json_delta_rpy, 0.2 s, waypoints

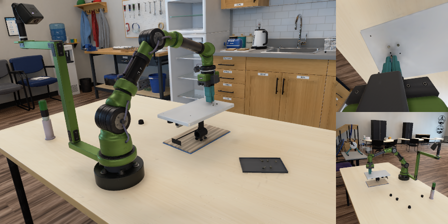R 517 -46 917, 3 -5 -100, -98 17 -3, 6. Camera -481 -666 1258, 71 63 -32, 65 -76 -6

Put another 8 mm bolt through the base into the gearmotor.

{"arm": {"position": {"x": 0.0, "y": 0.0, "z": -2.0}, "grip": 0.04}}
